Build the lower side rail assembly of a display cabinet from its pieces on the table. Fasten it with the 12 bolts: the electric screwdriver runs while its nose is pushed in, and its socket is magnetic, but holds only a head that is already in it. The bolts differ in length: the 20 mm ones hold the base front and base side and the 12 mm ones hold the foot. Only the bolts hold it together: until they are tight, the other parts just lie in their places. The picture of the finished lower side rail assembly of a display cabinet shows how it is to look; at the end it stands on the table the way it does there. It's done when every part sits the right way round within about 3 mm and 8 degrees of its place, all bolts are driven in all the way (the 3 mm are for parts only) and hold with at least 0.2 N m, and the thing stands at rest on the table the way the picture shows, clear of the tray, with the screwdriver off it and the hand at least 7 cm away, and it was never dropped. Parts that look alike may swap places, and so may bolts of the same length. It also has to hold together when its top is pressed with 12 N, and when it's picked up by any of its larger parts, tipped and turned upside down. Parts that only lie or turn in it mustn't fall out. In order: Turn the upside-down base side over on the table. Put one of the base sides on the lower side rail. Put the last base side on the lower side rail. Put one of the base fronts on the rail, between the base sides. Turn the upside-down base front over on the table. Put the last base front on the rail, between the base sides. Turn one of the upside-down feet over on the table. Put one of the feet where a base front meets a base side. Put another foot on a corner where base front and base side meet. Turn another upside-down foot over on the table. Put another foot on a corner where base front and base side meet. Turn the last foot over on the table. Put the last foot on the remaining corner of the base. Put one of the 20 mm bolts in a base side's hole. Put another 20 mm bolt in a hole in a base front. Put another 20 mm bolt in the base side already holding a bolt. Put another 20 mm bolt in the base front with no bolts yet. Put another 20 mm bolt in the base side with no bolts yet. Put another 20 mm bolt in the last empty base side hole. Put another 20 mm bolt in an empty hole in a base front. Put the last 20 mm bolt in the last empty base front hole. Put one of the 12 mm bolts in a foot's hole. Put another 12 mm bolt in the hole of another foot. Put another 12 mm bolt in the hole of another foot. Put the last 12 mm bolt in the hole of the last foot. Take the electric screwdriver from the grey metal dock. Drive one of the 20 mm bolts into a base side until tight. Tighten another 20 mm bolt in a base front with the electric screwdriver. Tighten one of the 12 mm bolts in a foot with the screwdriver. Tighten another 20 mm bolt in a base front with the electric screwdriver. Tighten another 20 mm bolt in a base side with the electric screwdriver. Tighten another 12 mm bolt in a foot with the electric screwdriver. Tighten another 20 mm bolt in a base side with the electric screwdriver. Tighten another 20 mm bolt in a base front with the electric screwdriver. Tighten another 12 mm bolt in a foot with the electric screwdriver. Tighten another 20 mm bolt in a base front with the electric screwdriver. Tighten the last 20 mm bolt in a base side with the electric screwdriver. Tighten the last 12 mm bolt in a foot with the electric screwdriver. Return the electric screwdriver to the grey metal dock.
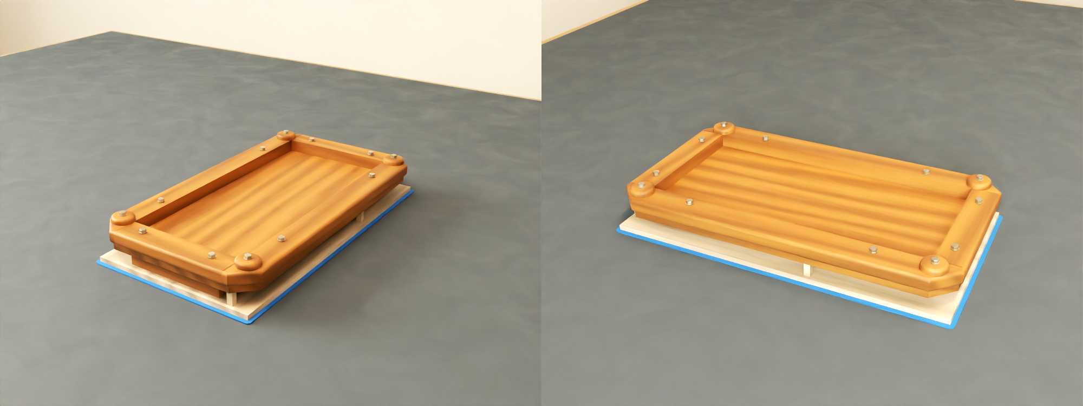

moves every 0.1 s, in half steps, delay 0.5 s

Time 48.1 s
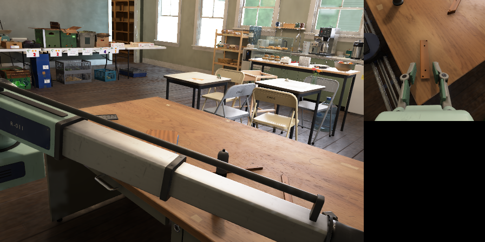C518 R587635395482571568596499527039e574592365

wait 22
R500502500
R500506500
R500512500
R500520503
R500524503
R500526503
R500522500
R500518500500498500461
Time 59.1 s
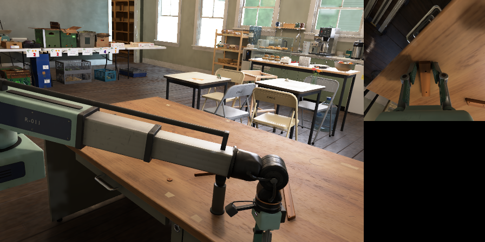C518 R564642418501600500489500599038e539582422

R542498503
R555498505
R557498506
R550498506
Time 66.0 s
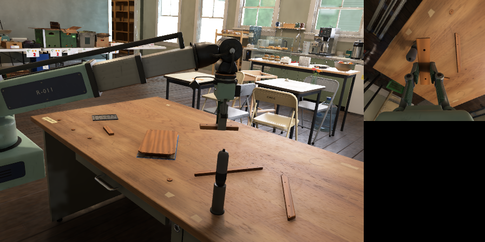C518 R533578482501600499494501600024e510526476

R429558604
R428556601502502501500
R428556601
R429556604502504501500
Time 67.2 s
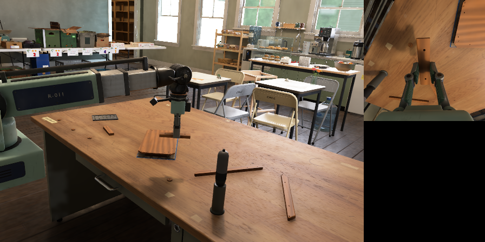C518 R500605530500600499498501600024e479550517

R427560600502502501500
R428558601500504500500
R432558596
R444548583
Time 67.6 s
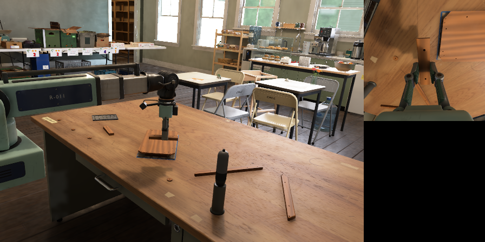C518 R489614547501600499499501600024e469558531

R457538565
R475522539
R486510520502500501500
R495504507
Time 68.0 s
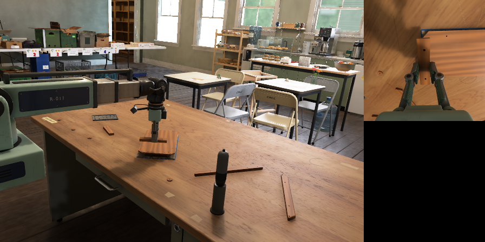C518 R477624563501600499501501600024e459566544

hold
hold
hold
hold
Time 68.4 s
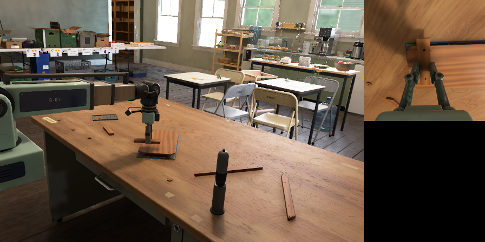C518 R472629571501600499501501600024e455570551

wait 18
R502500497
R506500495
R517500483
R532500469
R547502455
R555502446
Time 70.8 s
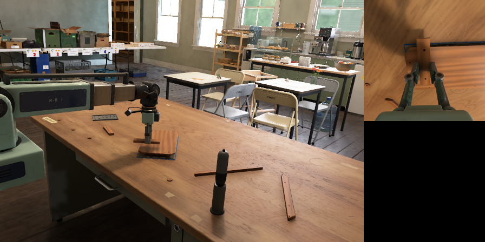C518 R472629571500600500501500600024e455570551

R549508451
R539514462
R525520476
R514524488
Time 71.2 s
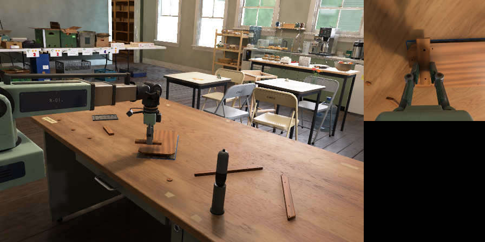C518 R476629567500600500501500600024e459570548

R506524495
R501522498
R500516500
R500512500
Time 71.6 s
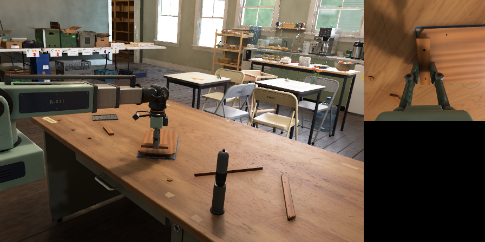C518 R483631561500600500501500600024e464572542

hold
R500504500
hold
hold
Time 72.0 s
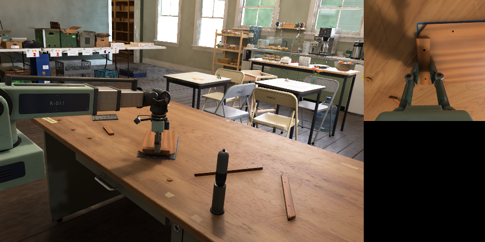C518 R483635560500600500501500600024e465575542

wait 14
R500502500500500500514
R500502500500500500511
hold
hold
R500500500
hold
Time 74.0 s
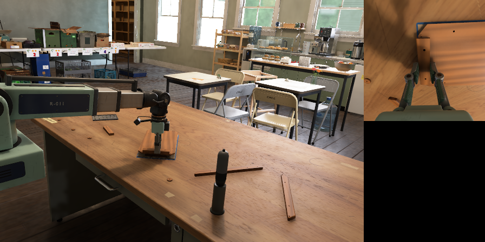C518 R483635560500600500501500600024e465575542

hold
R500496500
R500490500
R500480500
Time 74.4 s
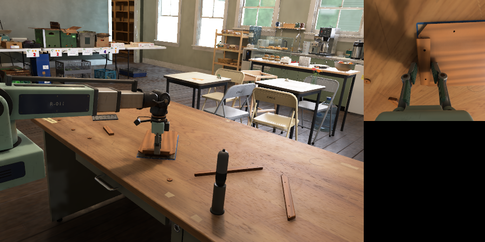C518 R483635560500600500501500600035e465576542

R498474499
R498472499
R497478500
hold
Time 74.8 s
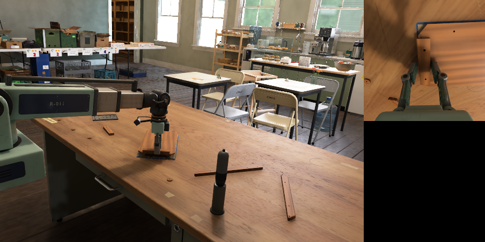C518 R483635560501600500501500600035e465575542

hold
R500498500
hold
hold
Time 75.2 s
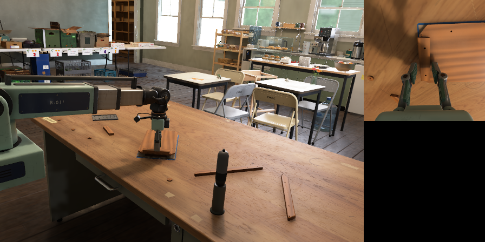C518 R483631560500600500501500600035e465572542

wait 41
R500496500
R499492502500502500503
R488484514500506500500
R472478529500512500500
R449478552500522500500
R428482574500530500500
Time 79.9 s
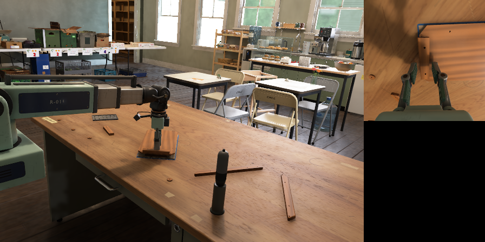C518 R483630560500600500501500600035e465571542

R416490588500536500500
R409496595500538500500
R405500600500540500500
R404504601500540500500
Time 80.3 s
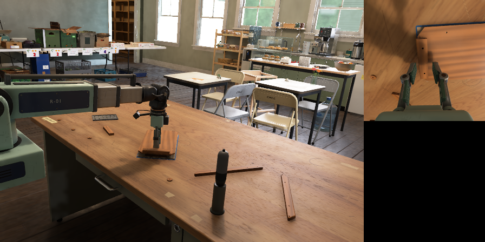C518 R480627564501600500507500600038e462569545

R403508603502540501500
R402510600502540501500
R404510598502540501500
R404508598502540501500
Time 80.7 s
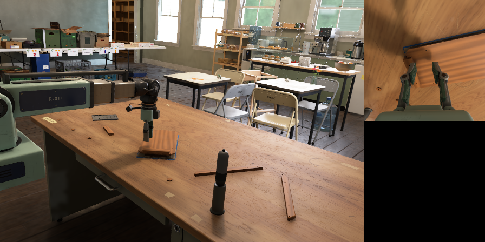C518 R468626576501600499524500597038e450568557

R404510598502542501500
R405512600500542500500
R405514600500542500500
R405516600500540500500
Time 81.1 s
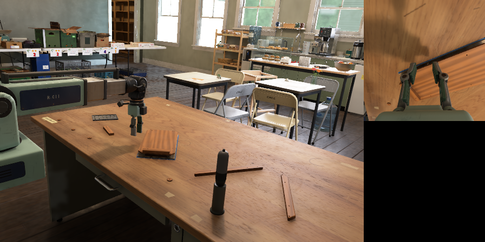C518 R452627592501600500545500589038e437569572

R402516597502540501500
R403514596502540501500
R412516587502536501500
R425518575502530501500
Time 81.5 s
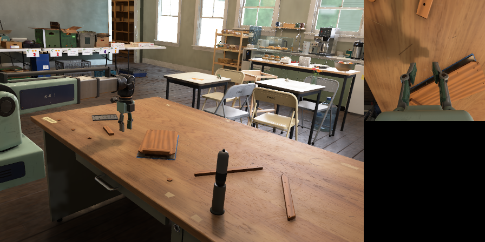C518 R437629608501600500564500577038e425570586

R449522552502520501500
R471522531500512500500
R487516515
hold
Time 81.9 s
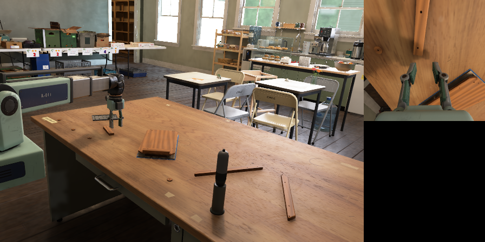C518 R422631623501600500580500560038e412573600

hold
hold
hold
hold
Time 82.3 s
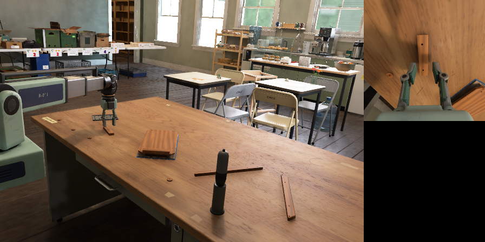C518 R414634632500600500586500551038e407575607

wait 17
R500502500
hold
R499506502
R498514503
R495522504
R496528502
R496530502
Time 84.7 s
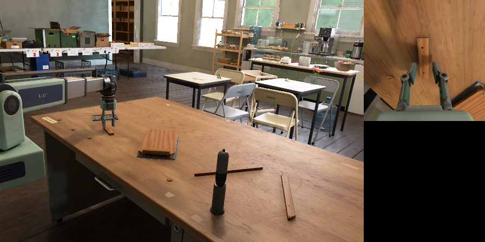C518 R414635632500600500586500551038e407576607

R499524502
R499518502502500501462
R500510500
hold
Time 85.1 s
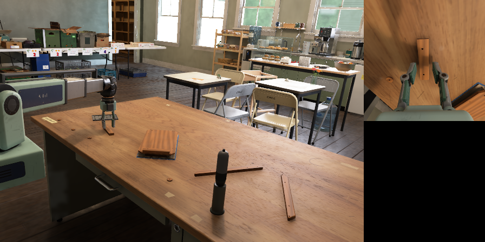C518 R413637633500600500586500551038e406578608

hold
hold
hold
hold
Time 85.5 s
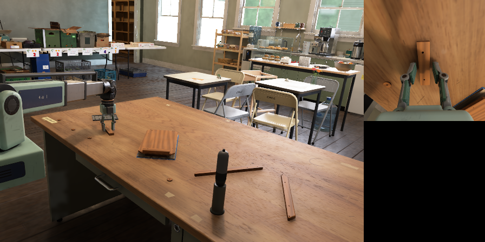C518 R413641633500600500586500551028e406581608

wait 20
R500500500
R500496500
R503488500
R506480499
R518474498500494500500
R536474498500486500500
R563470498500474500500
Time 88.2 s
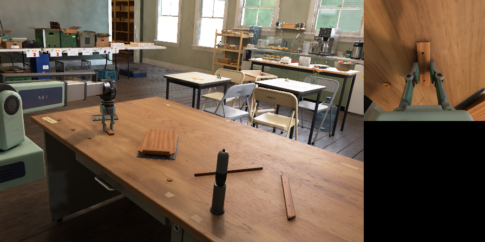C518 R413641633500600500586500551024e406581607

R586468497500464500500
R603462497500458500500
R613458496498454499500
R616458499498454499500
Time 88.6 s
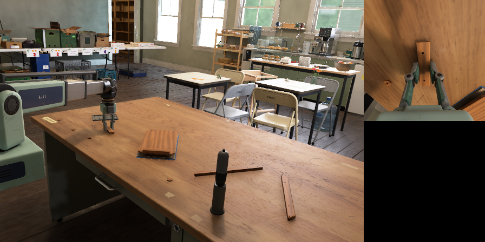C518 R414638633500600500586500552024e408578607

R616460499498452499500
R616470499500452500500
R617480497500452500500
R617490497500452500500
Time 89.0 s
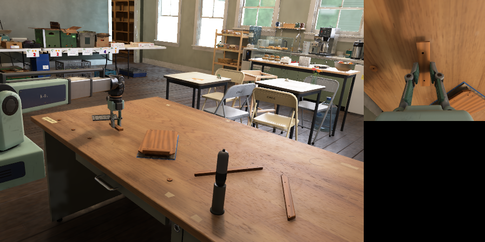C518 R430632632500600500572500569024e421573607

R617498494500452500500
R618504493500452500500
R617508494500454500500
R614510495500454500500
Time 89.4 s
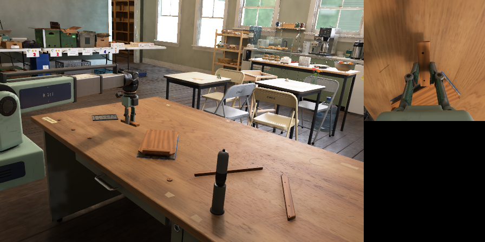C518 R446627632500600500554500584024e438569608

R608512496500456500500
R591518496500462500500
R568524497501472498500
R542526500500484497500
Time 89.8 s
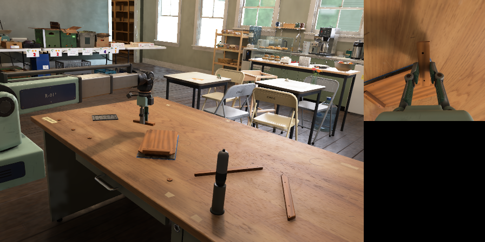C518 R464627631499600500530500595024e455569608

R519524501
R506518502500496500500
hold
hold
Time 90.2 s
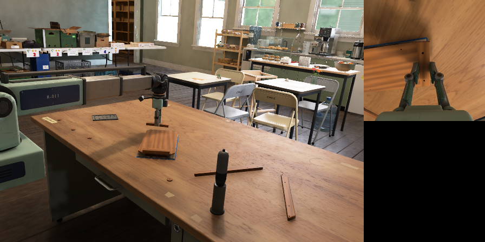C518 R482629631499600500505500600024e469571608

R500500500500500500500
hold
hold
hold
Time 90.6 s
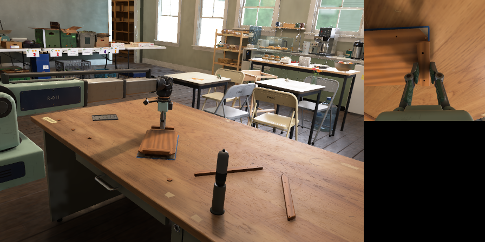C518 R484633631500600500501500600024e471574609

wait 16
R500502500
R500504500
R500506500
R500508500
R499510502
R499510502
R499508502
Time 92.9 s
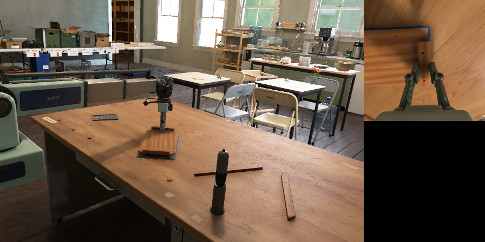C518 R484633631500600500501500600024e471574609

hold
hold
hold
hold
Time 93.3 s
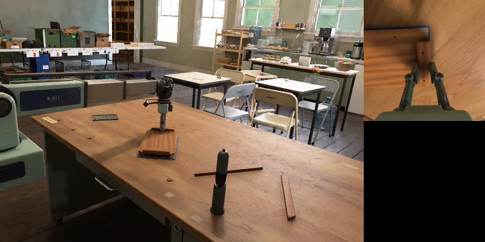C518 R484634631500600500501500600024e471576609

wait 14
R500502500500500500514
R500502500500500500511
hold
hold
hold
hold
R500498500
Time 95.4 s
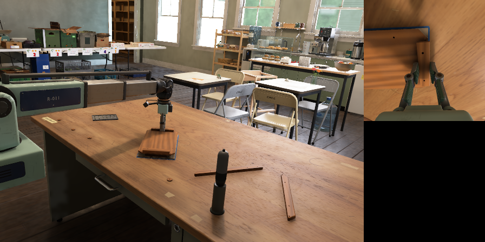C518 R484635631500600500501500600024e471576609

R500496500
R500488500
R500478500
R500472500
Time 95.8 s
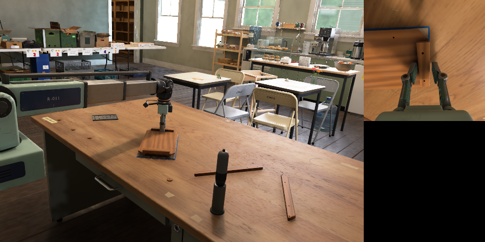C518 R484635631500600500501500600035e471576609

R500472500
R500480500
R500488500
hold
hold
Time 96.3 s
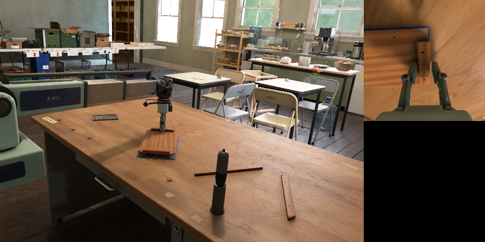C518 R484633631500600500501500600035e471574609

hold
hold
hold
hold
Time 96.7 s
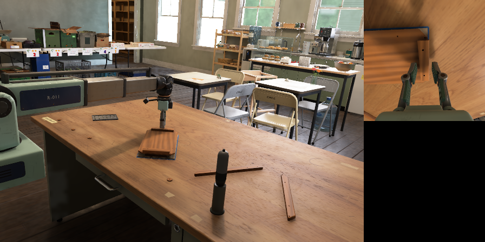C518 R484630631500600500501500600035e471572609

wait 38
R500500500500500500503
R502498497
R507496490
R524490470500496500500
R541484446500494500500
R558480418500492500500
R568482401500490500500
R575484391500490500500
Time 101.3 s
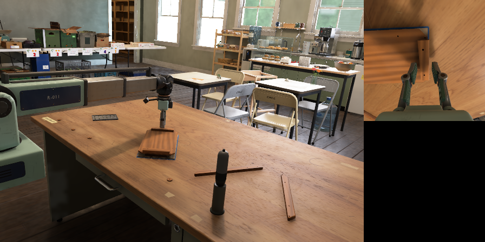C518 R485629630500600500501500600035e471571609

R577486388500488500500
R579488385500488500500
R580490383498488499500
R580496383498488499500
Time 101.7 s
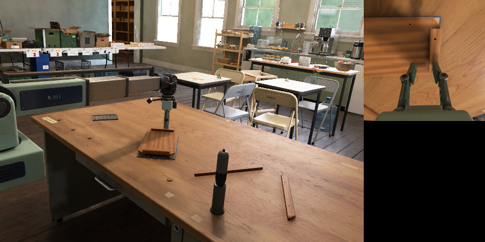C518 R492627620500600500498500600038e478569599

R578500383498488499500
R576506382500488500500
R577510381500488500500
R577512381500488500500
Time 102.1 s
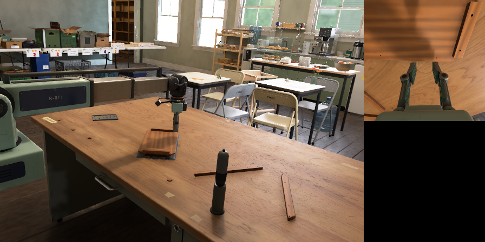C518 R505625602500600500491500600038e488567582

R576514382500488500500
R575514384498490499500
R578516383498490499500
R579516385498488499500
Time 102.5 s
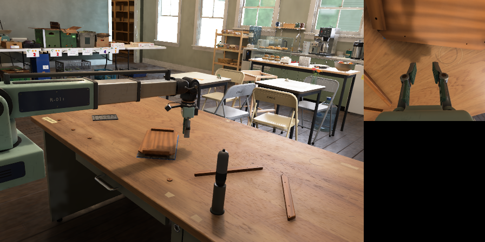C518 R517625583500600500484500599038e499567565

R581516386500488500500
R581514386500488500500
R581514386500490500500
R574518395500490500500
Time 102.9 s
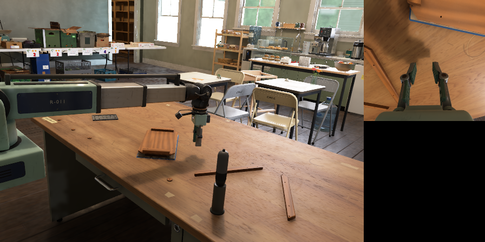C518 R531628562500600500477500597038e509569549

R562522409498490499500
R543526435
R526524460
R512518479
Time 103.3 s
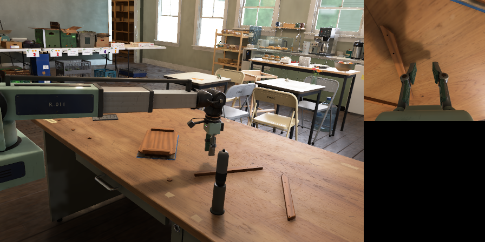C518 R542630546500600500472500596038e521572533

hold
R501504498
hold
hold
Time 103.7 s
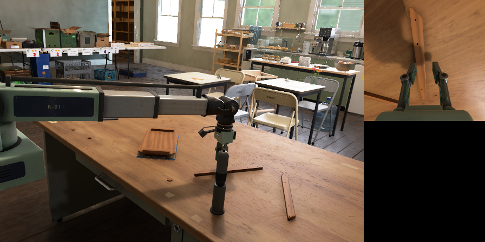C518 R551634533500600499468501595038e529575523

hold
hold
hold
hold
hold
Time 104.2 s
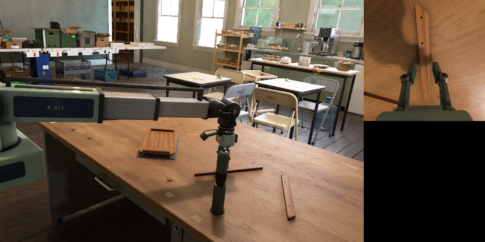C518 R551635533500600499468501595038e529576522

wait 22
R500502500
R500504500
R500510500
R500518500
R500526500
R500532500
R500530500
R500522500500500500462
R500512500
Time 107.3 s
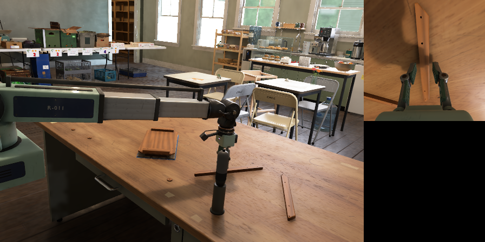C518 R551636533500600499468501595038e529577522

R500506500
hold
hold
hold
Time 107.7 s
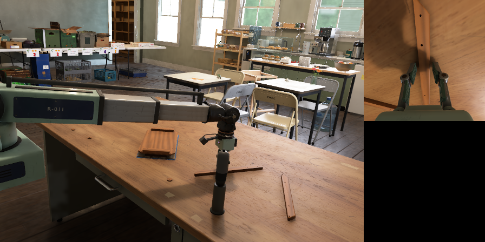C518 R551640533500600499468501595038e529581522

hold
hold
hold
hold
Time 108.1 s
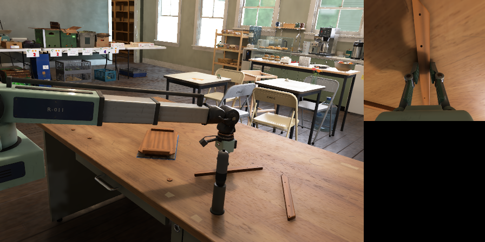C518 R551641533500600499468501595025e529582522

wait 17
R500500500
R500498500
R500492500
R499482502
R490476507500496500500
R473474518500490500500
R450472533500480500500
R425466547500472500500
R405462558502464501500
R395460565502458501500
